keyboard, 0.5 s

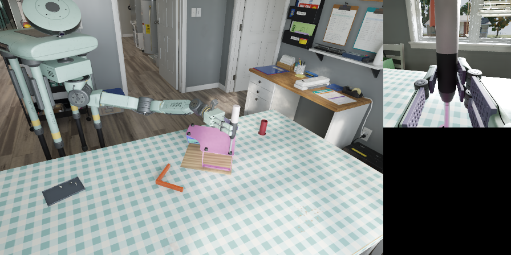R 190 518 853, 58 -2 -82, -82 -1 -58, 30. Base. Camera 777, 2 52 85, 100 -3 0

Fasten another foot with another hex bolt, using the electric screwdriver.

> x30
